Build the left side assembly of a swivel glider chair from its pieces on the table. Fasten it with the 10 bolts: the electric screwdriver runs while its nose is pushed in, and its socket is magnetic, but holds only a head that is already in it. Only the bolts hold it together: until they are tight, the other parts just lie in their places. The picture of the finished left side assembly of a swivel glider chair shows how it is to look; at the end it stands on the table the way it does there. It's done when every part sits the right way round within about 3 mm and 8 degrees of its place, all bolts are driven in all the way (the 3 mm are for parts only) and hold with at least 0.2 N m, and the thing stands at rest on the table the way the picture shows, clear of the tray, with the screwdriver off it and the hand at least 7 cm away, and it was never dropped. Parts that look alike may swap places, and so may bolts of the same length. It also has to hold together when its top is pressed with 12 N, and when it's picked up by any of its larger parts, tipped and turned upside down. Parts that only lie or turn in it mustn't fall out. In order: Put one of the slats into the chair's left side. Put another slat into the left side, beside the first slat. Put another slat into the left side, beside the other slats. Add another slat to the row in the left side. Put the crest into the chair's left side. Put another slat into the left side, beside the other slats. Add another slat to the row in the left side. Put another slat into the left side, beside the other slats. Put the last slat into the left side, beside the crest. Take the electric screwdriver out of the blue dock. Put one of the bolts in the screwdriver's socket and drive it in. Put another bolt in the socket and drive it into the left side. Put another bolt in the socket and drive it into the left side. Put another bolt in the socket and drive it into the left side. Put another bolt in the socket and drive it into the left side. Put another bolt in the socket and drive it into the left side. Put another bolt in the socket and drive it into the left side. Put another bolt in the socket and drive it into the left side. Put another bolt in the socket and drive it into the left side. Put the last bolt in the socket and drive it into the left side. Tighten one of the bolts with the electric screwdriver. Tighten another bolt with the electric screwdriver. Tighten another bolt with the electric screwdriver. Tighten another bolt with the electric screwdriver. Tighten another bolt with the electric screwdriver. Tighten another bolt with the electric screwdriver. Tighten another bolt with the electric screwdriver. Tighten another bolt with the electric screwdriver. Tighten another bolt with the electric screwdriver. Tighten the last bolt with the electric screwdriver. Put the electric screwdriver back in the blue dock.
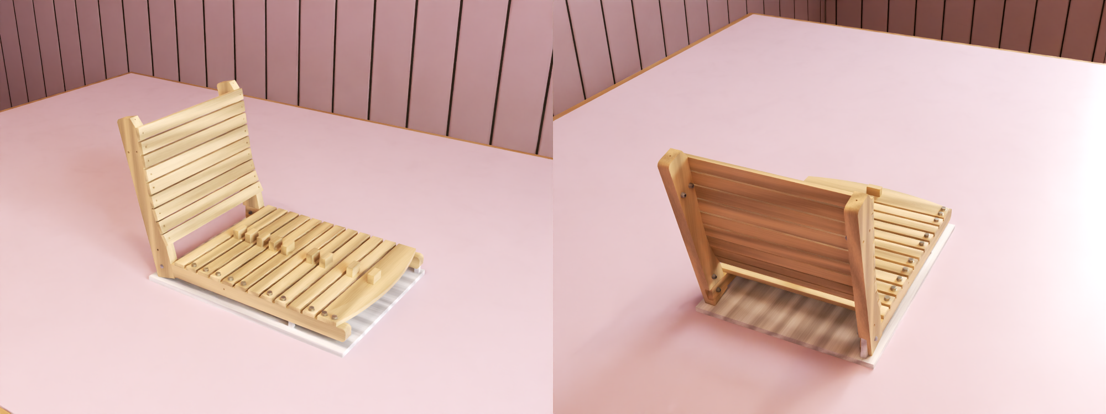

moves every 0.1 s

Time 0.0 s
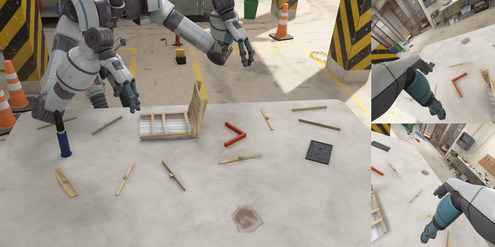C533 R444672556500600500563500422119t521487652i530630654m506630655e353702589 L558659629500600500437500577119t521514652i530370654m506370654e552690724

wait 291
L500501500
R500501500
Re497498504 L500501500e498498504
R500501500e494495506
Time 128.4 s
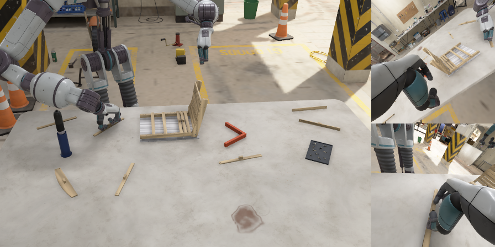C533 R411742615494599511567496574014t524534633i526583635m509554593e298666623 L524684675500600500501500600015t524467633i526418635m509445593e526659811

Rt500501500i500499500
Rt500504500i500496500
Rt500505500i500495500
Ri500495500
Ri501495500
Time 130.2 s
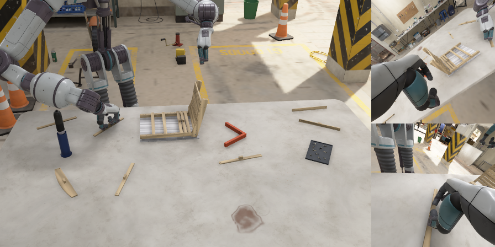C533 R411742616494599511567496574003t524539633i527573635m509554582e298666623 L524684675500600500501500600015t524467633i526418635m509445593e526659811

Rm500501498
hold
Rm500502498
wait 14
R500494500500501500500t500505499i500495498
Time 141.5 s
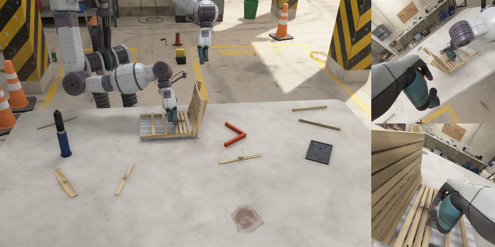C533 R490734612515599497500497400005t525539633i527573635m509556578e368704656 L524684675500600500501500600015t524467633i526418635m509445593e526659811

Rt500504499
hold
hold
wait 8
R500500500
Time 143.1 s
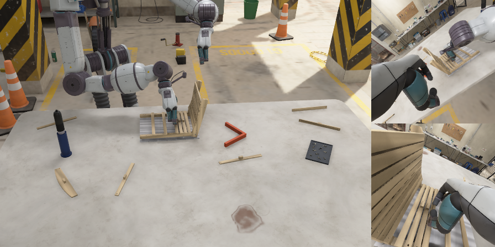C533 R490734613515599497500497400005t525539633i527573635m509556578e369704656 L524684675500600500501500600015t524467633i526418635m509445593e526659811

hold
R501501500t500504499
hold
R500501499
hold
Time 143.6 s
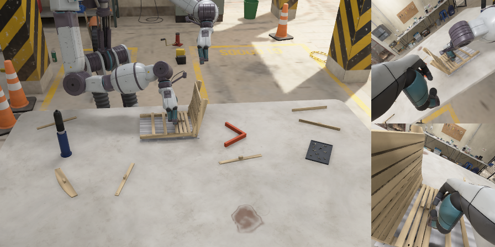C533 R490734613515599497500497400005t524539633i527573635m509556578e369704656 L524684675500600500501500600015t524467633i526418635m509445593e526659811

R500502500
R500501500
hold
hold
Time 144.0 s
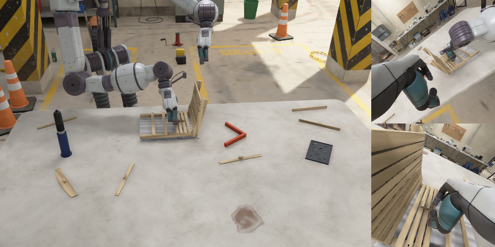C533 R490734613515599497500497400005t524539633i527573635m509556578e369704656 L524684675500600500501500600015t524467633i526418635m509445593e526659811

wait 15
Rt500502499i500498499
Rt500499500i500499500
Ri500501500
Rt500499500
Rt500499500i500501500
Rt500498500i500501500
Rt500497501i499503500
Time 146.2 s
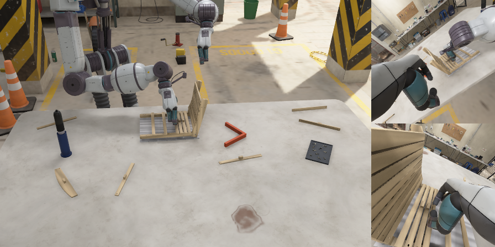C533 R490735613515599497500497400007t524537633i527575635m509556578e369704656 L524684675500600500501500600015t524467633i526418635m509445593e526659811

Rt500497501
Rt500497501i500501500
hold
Rt500494501i499505500m500499504
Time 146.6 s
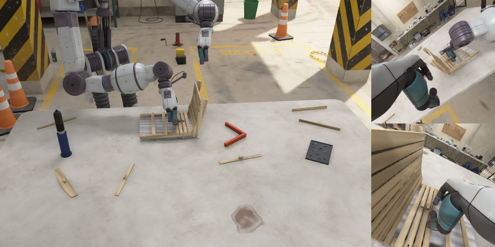C533 R490734613515599497500497400011t524535633i526577635m509556579e369704656 L524684675500600500501500600015t524467633i526418635m509445593e526659811

R500499501t500494501i499506500m500499507
Rt500494501m500500507
R501498500t500497500m500500508
R501497499t500501500m500500507
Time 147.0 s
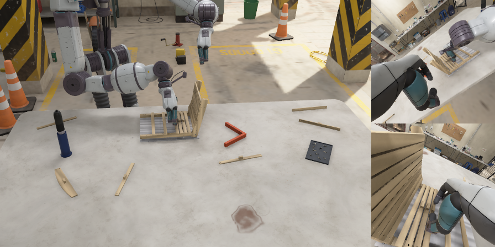C533 R490734613515599497500497400020t524529634i526583636m509555587e369704656 L524684675500600500501500600015t524467633i526418635m509445593e526659811

R500496500t500503500m500499505
R499495500t500504500
R500494501m500500501
R501494501t500502500
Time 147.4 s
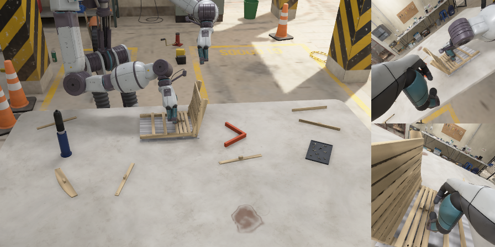C533 R490732613515599497500497400016t524533634i526583636m509554592e369704656 L524684675500600500501500600015t524467633i526418635m509445593e526659811

hold
hold
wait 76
R500499500
R499490500500499500500e499498493
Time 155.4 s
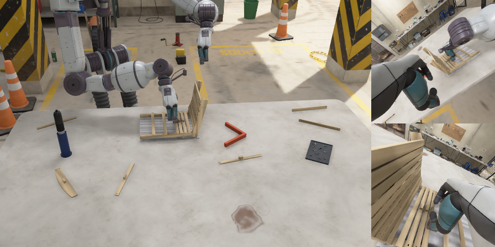C533 R491731613515599497500497400015t524533634i526583636m509554592e369704656 L524684675500600500501500600015t524467633i526418635m509445593e526659811

R499478499500497500500
R500465498500494500500
R500457499500492500500
R499450500500489500500e502491478
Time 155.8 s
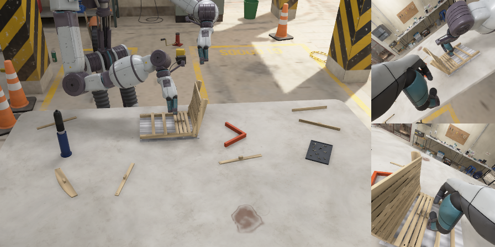C533 R490720613516599498507496400015t524533634i526583636m509554592e370702651 L524684675500600500501500600015t524467633i526418635m509445593e526659811

R497446499500487500500
R494446499500486500500
R490448499501486500500e497488474
R481452501501485499500
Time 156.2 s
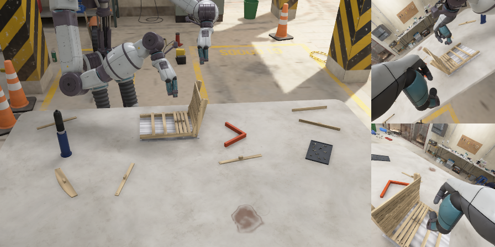C533 R488694613517599501528496404015t524533634i526583636m509554592e369697640 L524684675500600500501500600015t524467633i526418635m509445593e526659811

R472457502501484499500
R462470503501484500500
R454481502501483500500
R448494502502482500500e433489489
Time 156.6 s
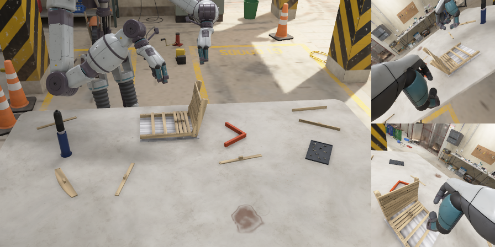C533 R473680614517598505550496414015t524533634i526583636m509554592e354693632 L525684675500600500501500600015t524467633i526418635m509445593e526659811

R445502502502482499500
R445509502502482499500
R446513503501482500500
R447516503502482500500
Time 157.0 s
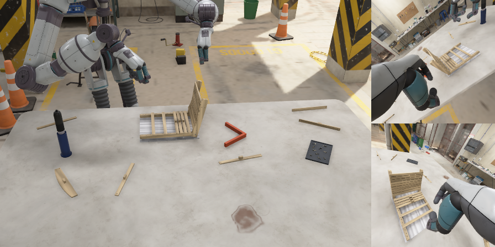C533 R449683615515598510572496430015t524533634i526583636m509554592e320685632 L524684675500600500501500600015t524467633i526418635m509445593e526659811

R448517503502482499500
R449519502502482499500
R450519503502481499500
R452519503502482500500
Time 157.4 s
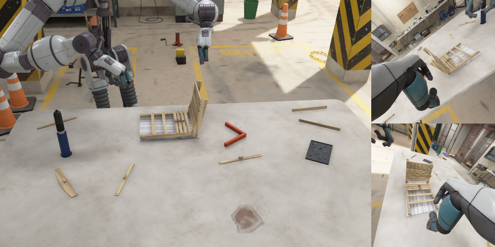C533 R427691617512598515588496453015t524533634i526583636m509554592e286664634 L524684675500600500501500600015t524467633i526418635m509445593e526659811

R455517503502483500500
R457516502502484500500
R459515501502485500500e466447503
R459515501502485500500e474475520
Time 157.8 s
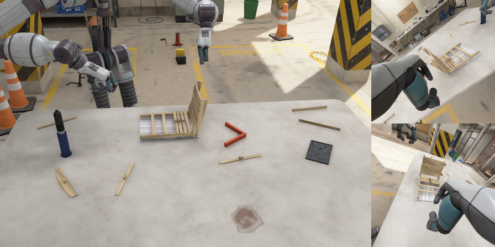C533 R408697619508598519597497476015t524533634i526583636m509554592e267638635 L524684675500600500501500600015t524467633i526418635m509445593e526659811

R455516503501484500500e478495534
R450517504501483500500e479493533
R449518503502483501500
R450517501501484501500
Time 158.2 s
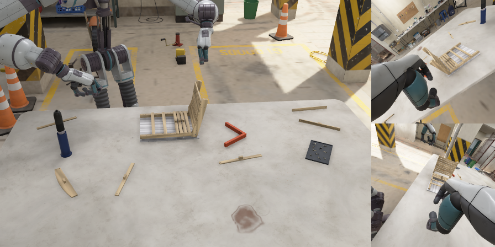C533 R388704621504598522600496500015t524533634i526583636m509554592e258634649 L524684676500600500501500600015t524467633i526418635m509445593e526659811

R452518502501484501500
R452521504502484502500
R451524504502485502500
R451528504501485502500
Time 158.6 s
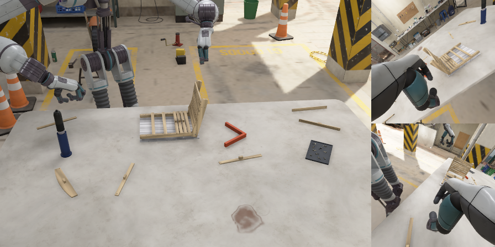C533 R367713622499597523597496523015t524533634i526583636m509554592e253631659 L524684675500600500501500600015t524467633i526418635m509445593e526659811

R452531504501486502500
R455532503501488502500
R465534501501490502500
R476535501501491502500
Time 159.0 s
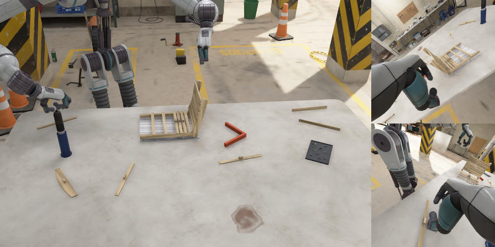C533 R348726624494597523591496540015t524533634i526583636m509554592e252631663 L524684675500600500501500600015t524467633i526418635m509445593e527659811

R487532500500494502500
R495526501500497501500e505505491
R499519501
R500513501
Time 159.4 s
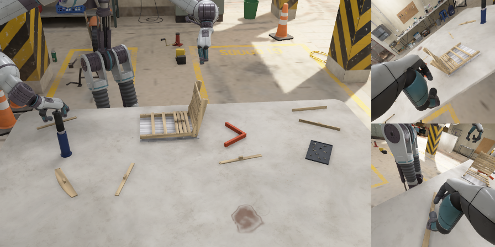C533 R345737624492597524589496546015t524533634i526583636m509554592e254634659 L524684675500600500501500600015t524467633i526418635m509445593e526659811

hold
hold
R500500500
hold
hold
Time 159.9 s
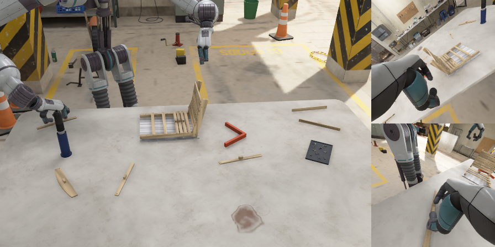C533 R345739624492597523589497546015t524533634i526583636m509554592e254635659 L524684675500600500501500600015t524467633i526418635m509445593e526659811

hold
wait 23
R500503500
R501505500
R501506500
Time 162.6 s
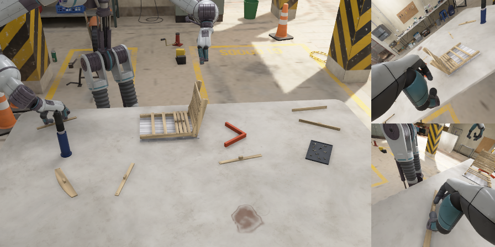C533 R345741624492597524589497546015t524533634i526583636m509554592e255636659 L524684675500600500501500600015t524467633i526418635m509445593e526659811

R500505499
R500504499
R500502500
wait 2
Rt500501500i500497500
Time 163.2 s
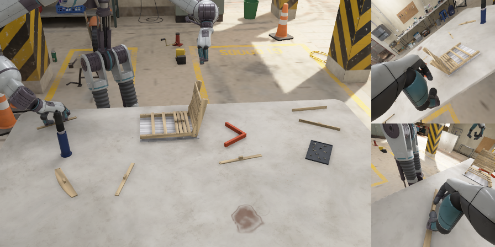C533 R345742624492597523589497546015t524533634i526583636m509554592e255637659 L524684675500600500501500600015t524467633i526418635m509445593e526659811

Rt500504500i501495500
Ri501495500
Rt500504500i501495500
Ri500495500
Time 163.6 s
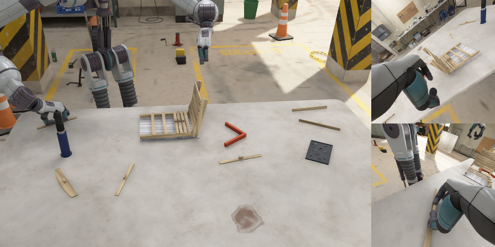C533 R345742624492597523589497546008t524537633i527577636m509554592e255637659 L524684675500600500501500600015t524467633i526418635m509445593e526659811

Rt500502500i500495500
Rt500502500i500499500
Rt500499499i500499499
Rt500501499i500497498m500500499
Rt500503498i501495497m500499496
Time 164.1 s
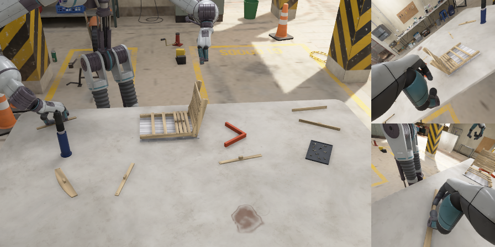C533 R345742624492597523589497546005t524538633i527573635m509554592e255637659 L524684675500600500501500600015t524467633i526418635m509445593e526659811

Rt501505498i501495498
Rm500500496
Rt501505499i501495499m500500496
Rm500500496
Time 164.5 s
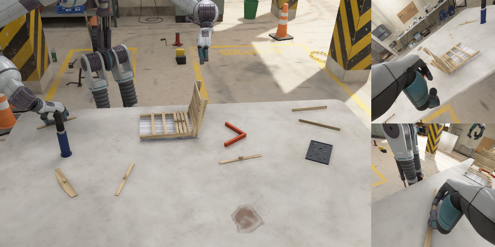C533 R345742624492597523589497546004t524539633i527572635m509554586e255637659 L524684675500600500501500600015t524467633i526418635m509445593e526659811

Rt501506498i501494498m500500496
Rm500500496
Rt500506498m500500496
hold
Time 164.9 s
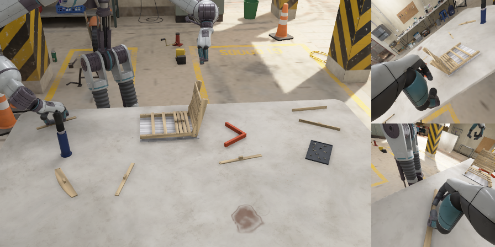C533 R345742624492597523589497546004t524539633i527572636m509554581e255637659 L524684675500600500501500600015t524467633i526418635m509445593e526659811

Rm500501498
hold
Rm500502498
Rm500501499
Rt501506498
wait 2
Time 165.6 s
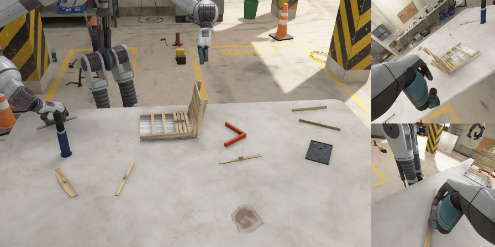C533 R345742624492597523589497546005t524539633i527572636m509556579e255637659 L524684675500600500501500600015t524467633i526418635m509445593e526659811

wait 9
R500499500t501505498
R500490500i501495498
R501479499500502500500
R505467496500507500500
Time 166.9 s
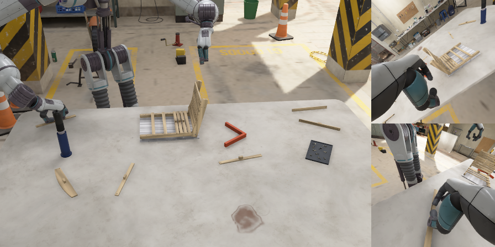C533 R345737624492597523589497545005t524539633i527572636m509556579e254634660 L524684675500600500501500600015t524467633i526418635m509445593e526659811

R512461492500511501500i500496498
R522464486500513501500
R532472480500515500500t501504499e502499491
R538480475500516500500 Le500500500
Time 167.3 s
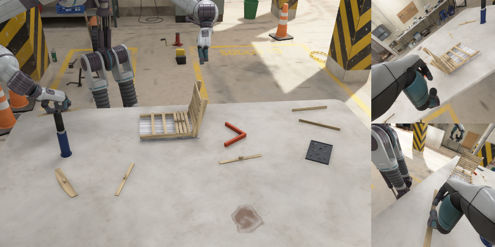C533 R354723619496597524596498527005t525539633i527572636m509556579e253632660 L524684676500600500501500600015t524467633i526418635m509445593e526659811

R540486473500517500500
R539496476501518500500
R542490473499518498500
R537497476499518499500e511507483
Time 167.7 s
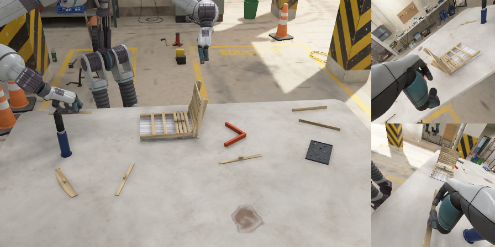C533 R372718607501597526600498501005t525539633i527572636m509556579e257634650 L525684675500600500501500600015t524467633i526418635m509445593e527659811

R536499476499518499500 Le499501501
R538498477499518499500
R538504482500519500500
R543494479497519498500
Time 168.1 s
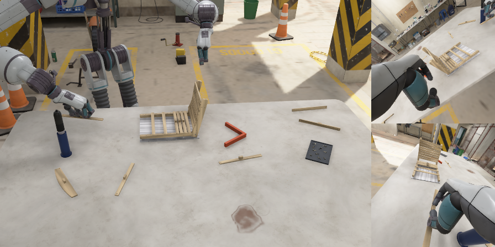C533 R386719599506597525598499478005t525539633i527572636m509556579e263638642 L524685675500600500501500600015t524467633i526418635m509445593e527659811

R541501485499518499500
R540502489499518499500e524542504
R540500491499518499500
R540499494499518499500
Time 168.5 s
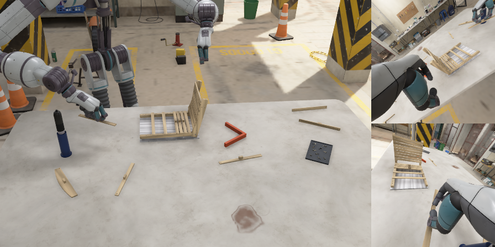C533 R406717591514597521586498450005t525539633i527572636m509556579e273654641 L524684675500600500501500600015t524467633i526418635m509445593e526659811

R540500497499518500500
R541500499498518500500
R542501502498518500500
R543502506499518500500
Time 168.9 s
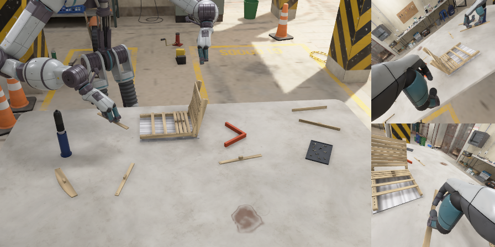C533 R424718590519597516570498429005t525539633i527572636m509556579e290676647 L524684675500600500501500600015t524467633i526418635m509445593e526659811

R543502508499518500500
R544501511499518501500
R546500513499518501500
R546501516499518500500
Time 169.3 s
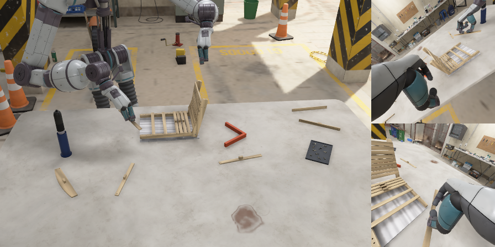C533 R442718594523597511548498413005t525539633i527572636m509556579e315695657 L524684675500600500501500600015t524467633i526418635m509445593e526659811

R546502520499518500500
R547502523499518501500
R548502524499518501500
R549504523499517501500e560514517
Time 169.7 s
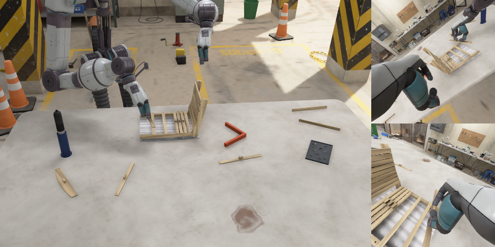C533 R462718602525597504523498403005t525539633i527572636m509556579e343706671 L524684675500600500501500600015t524467633i526418635m509445593e526659811

R549507522500515501500t500504498e547505493
R545510519500513501500e537499479
R539512515499511500500e531495477
R527517512500508500500e519495481
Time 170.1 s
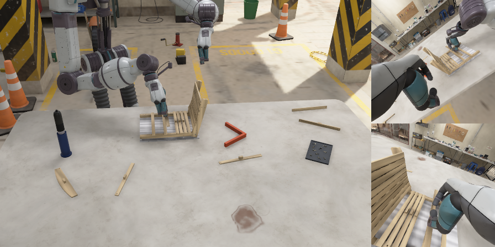C533 R481722610525597498503497400005t524539633i527572636m509556579e360707665 L525684675500600500501500600015t524467633i526418635m509445593e527659811

R517519509500504500500e509496485
R509519506
R504516502e500500499
R501510501
